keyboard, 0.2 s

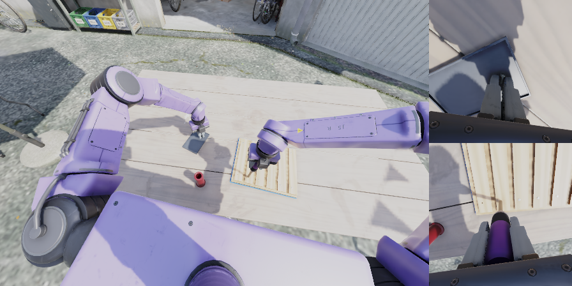R 164 533 212, 0 100 0, 99 0 -16, 30. L -78 692 458, 2 100 -5, 90 0 43, 8. Base. Camera 1468, 0 86 51, 100 0 0

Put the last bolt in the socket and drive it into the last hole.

R> x10
